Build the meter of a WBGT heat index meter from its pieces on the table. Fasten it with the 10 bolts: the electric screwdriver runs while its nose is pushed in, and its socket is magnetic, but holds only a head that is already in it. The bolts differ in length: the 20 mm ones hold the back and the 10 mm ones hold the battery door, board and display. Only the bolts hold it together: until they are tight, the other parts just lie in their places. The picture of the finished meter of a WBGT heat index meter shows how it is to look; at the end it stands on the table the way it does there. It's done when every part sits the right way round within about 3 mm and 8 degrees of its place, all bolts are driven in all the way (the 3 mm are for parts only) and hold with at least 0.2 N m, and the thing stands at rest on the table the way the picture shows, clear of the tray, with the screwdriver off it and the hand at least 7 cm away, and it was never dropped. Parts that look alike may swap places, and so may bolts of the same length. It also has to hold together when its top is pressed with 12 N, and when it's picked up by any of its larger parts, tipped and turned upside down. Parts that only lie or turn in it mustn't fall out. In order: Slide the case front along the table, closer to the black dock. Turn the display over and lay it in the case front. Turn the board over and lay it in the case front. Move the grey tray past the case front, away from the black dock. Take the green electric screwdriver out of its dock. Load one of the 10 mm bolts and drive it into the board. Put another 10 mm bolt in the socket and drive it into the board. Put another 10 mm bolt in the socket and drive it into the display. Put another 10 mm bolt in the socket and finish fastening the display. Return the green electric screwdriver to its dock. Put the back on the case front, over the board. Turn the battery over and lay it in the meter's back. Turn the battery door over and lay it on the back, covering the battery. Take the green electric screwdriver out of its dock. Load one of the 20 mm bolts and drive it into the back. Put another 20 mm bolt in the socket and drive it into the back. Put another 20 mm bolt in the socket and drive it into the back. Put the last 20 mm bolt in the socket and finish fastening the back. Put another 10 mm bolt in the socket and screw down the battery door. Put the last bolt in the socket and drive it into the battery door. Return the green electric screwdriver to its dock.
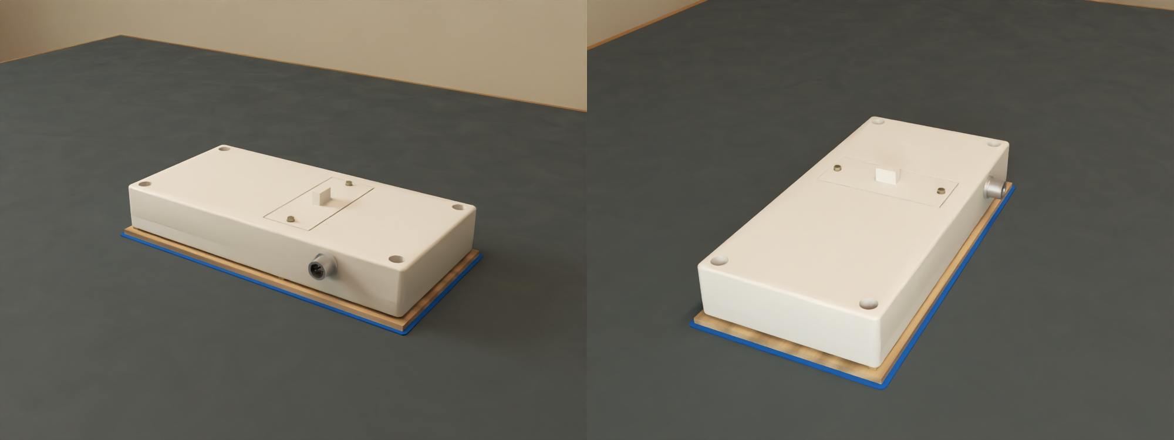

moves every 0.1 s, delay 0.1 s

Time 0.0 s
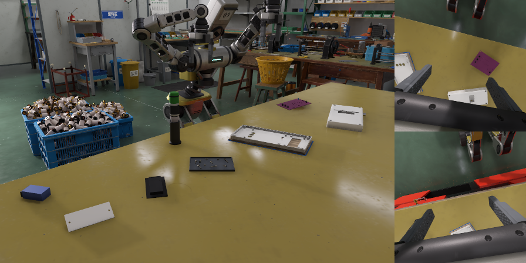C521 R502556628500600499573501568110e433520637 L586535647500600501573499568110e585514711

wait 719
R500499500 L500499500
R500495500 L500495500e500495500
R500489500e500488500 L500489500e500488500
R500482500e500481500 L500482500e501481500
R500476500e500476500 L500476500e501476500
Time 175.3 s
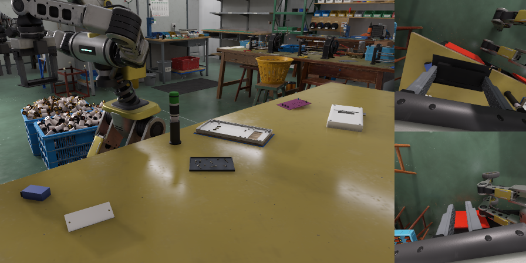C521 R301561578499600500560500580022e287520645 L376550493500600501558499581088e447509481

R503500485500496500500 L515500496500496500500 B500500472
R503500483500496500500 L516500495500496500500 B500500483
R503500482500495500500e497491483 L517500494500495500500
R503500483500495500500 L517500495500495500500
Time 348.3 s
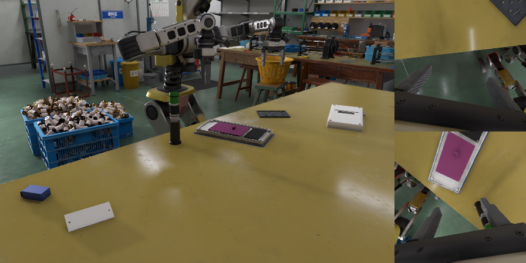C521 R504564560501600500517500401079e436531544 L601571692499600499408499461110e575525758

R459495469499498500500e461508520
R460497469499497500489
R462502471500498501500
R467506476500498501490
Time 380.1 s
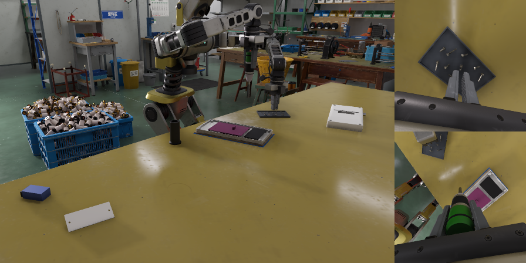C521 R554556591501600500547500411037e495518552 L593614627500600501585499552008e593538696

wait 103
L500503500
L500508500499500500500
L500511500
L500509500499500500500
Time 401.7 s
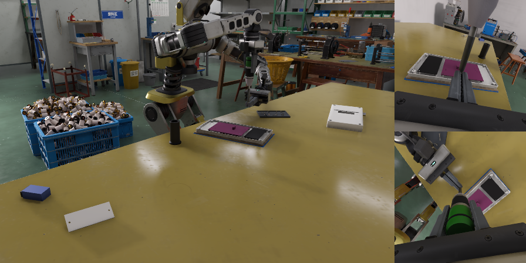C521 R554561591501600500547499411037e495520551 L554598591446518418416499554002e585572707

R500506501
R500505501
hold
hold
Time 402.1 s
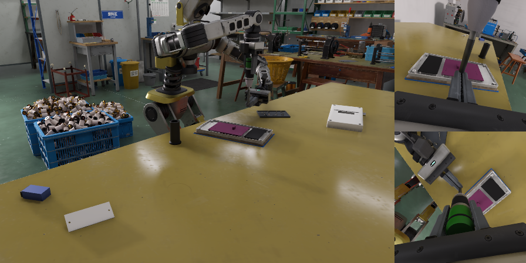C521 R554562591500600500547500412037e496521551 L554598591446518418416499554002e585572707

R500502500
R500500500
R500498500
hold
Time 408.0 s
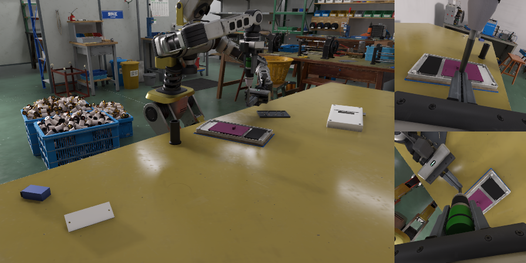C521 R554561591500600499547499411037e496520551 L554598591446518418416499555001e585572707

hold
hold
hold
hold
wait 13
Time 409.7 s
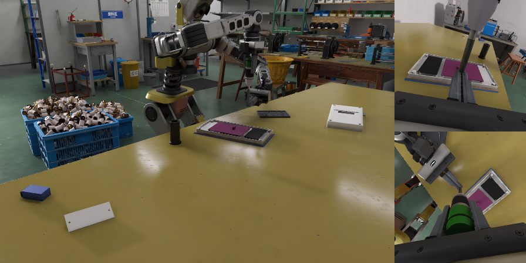C521 R554561591500600499547499411037e496520551 L554598591446518418416499555001e585572707

hold
hold
hold
L500499500499500500517
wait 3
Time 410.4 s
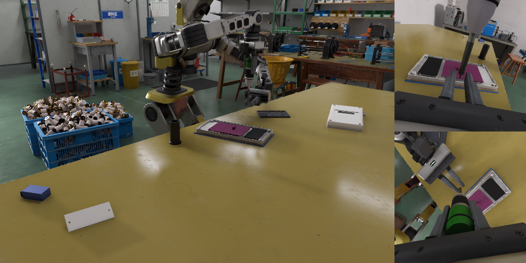C521 R554562591500600499547499412037e496521551 L554597590446517417416500555018e585572707

hold
hold
R500494500 L503500504
R500487501 L507499511
R496485498 L513498520503503500500e507487514
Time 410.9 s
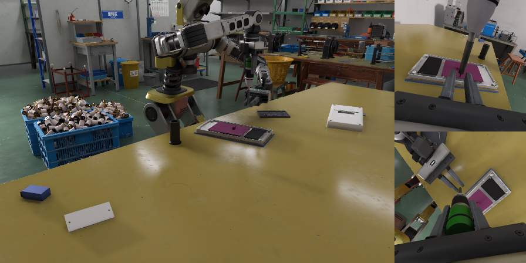C521 R554561591500600500547499411037e496520551 L554597591446517417416500555018e585572707

R487488493 L518498527508508500500
R476494485 L521500528514511499503
R467500478 L521503527521513498500
R462504475 L522505526525512495496
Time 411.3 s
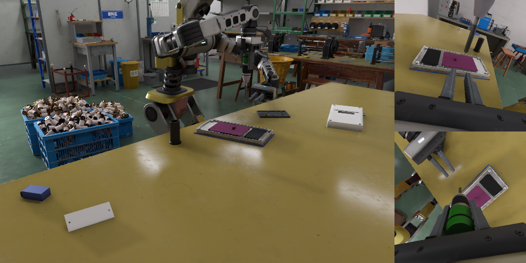C521 R549557588501600499547499412037e490519549 L561597602439526425422493562019e589564712

R460505474 L522507525527509493500
R460505475e453507488 L522508524528505491500
R460505475 L521507522528502488500
R460505475 L520507519526499486500
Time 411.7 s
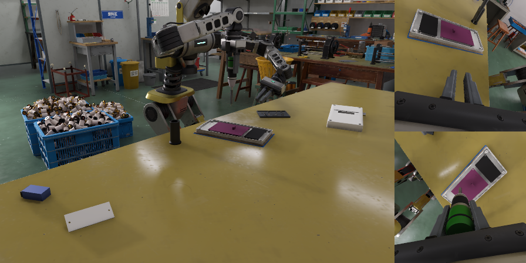C521 R532559577501600499547499412037e471523542 L571599613434556450429474565015e593547708

R460506475 L519509517525495485500
R466509478 L517510516523493483503
R474514483 L515511514521491482500e496466483
R482518489 L514513512519488482493
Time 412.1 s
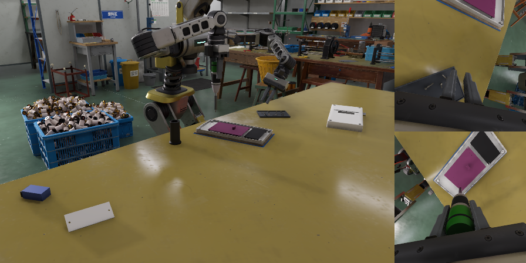C521 R515563566501600499546499411037e450528541 L579603621452584474419469550018e594532702

R490521493 L514515510517486481500
R495520497 L512516508514486481491
R498516499 L509515506511487482500e494490481
R499510500 L506513504508489485500e497500486
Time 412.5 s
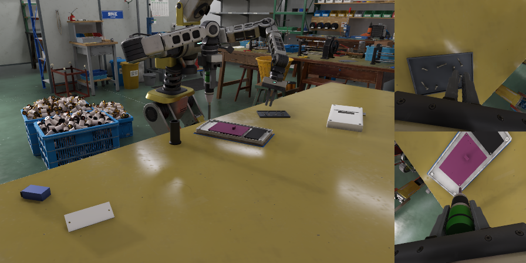C521 R510572563501600499547499411037e442532542 L585609625481598491405484526009e591520693

L503509502505492489500e498502489
L501505501503495494500
hold
L500501500
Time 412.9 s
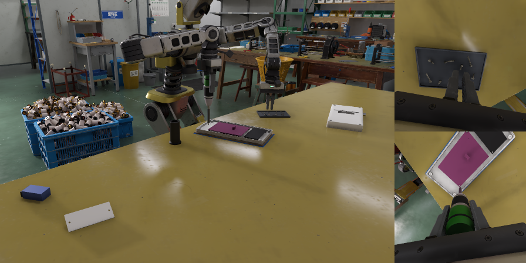C521 R510575562500600499547499411037e441532543 L587613627499600498401499513009e590520688

hold
hold
hold
hold
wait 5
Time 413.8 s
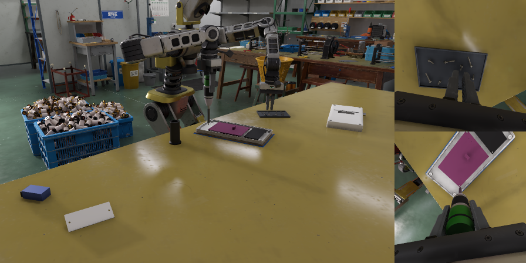C521 R510575563500600499546499411037e441532543 L587614626499600499401499513009e590521688

hold
hold
hold
hold
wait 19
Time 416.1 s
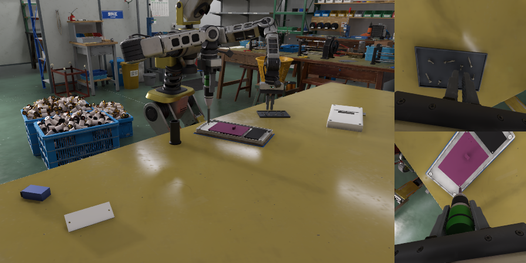C521 R510575563500600499546499411037e441532543 L587614626499600499401499513009e590521688

hold
hold
hold
hold
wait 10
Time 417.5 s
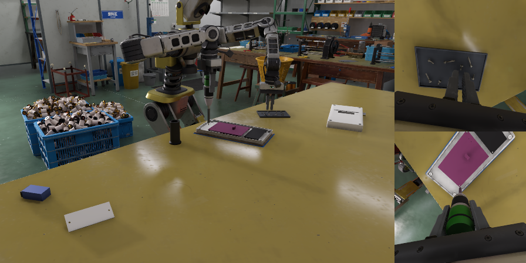C521 R510575563500600499546499411037e441532543 L587614626499600499401499513009e590521688

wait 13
R500500501
R501504502
R502508502
R502507502
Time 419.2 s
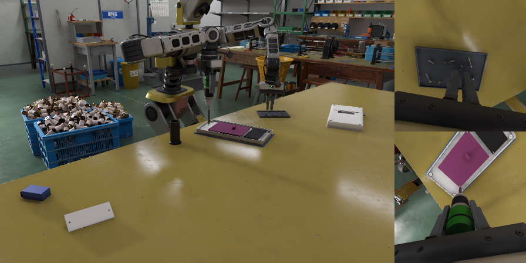C521 R510576563501600499546499411037e441533542 L587614626499600499401499513009e590521688

R501504501
R500503501
R500502501
R500502500
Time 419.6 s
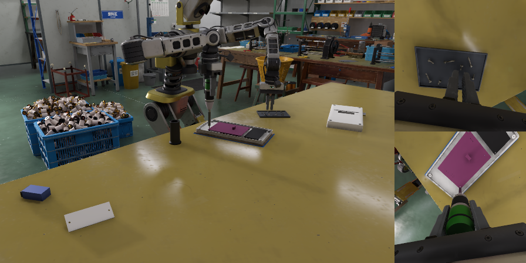C521 R510579563500600499547499412037e442533542 L587614626499600499401499513009e590521688

R500502500
hold
hold
hold
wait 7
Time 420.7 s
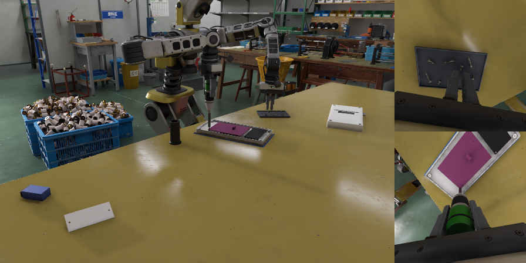C521 R510580563500600499547499411037e442534542 L587614626499600499401499513009e590521688

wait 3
R500499500
R500500500
R500501500
R500501500
R500501500
R500501500
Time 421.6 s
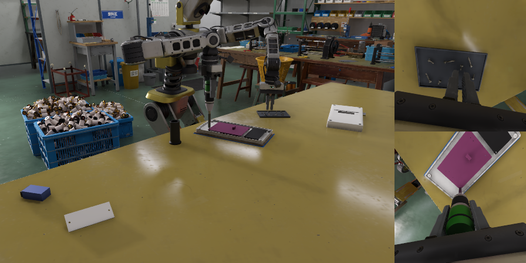C521 R510580563500600499547499411037e442534542 L587614626499600499401499513009e590521688

R500501500
hold
R500500500
hold
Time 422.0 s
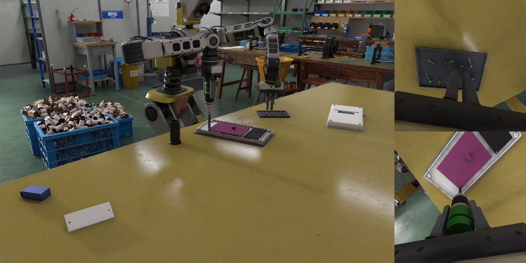C521 R510581563500600499547499411037e442534542 L587614626499600499401499513009e590521688

hold
hold
hold
hold
hold
hold
hold
hold
hold
hold
hold
hold
hold
R500500500
R500501500
hold
hold
R500502500
hold
hold
R500501500
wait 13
R500503500
R500505500
R500506500
R500506500
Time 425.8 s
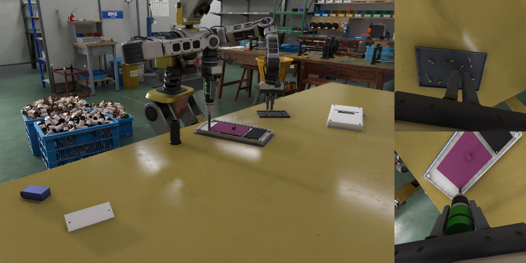C521 R510582563500600499547499411037e442534542 L587614627499600499401499513009e590520688

hold
R500505500
hold
hold
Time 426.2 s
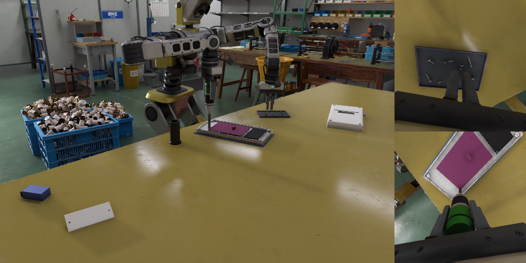C521 R510582563500600499546499411037e442534542 L587614627499600499401499513009e590521688

hold
R500505500
hold
R500505500
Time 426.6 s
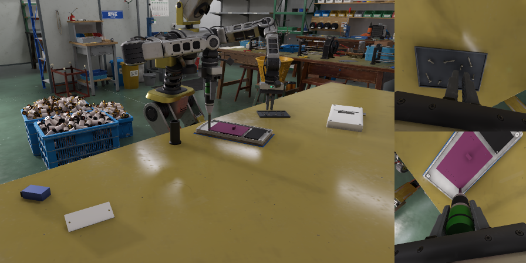C521 R510582563500600499547499411037e442534542 L587614627499600499401499513009e590521688

hold
R500505500
hold
R500506500
